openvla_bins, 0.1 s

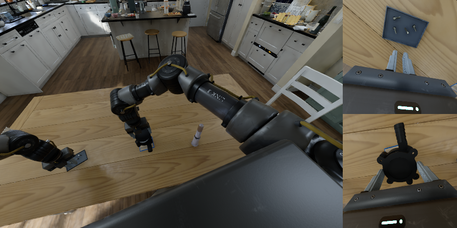R -173 117 675, 8 60 80, 95 -29 12, 88. L -557 283 643, 1 63 78, 74 -53 42, 16. Base. Camera 1501, 0 -62 -78

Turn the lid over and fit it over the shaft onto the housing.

128 129 129 128 128 128 182 128 128 128 128 128 128 37 128 128 128
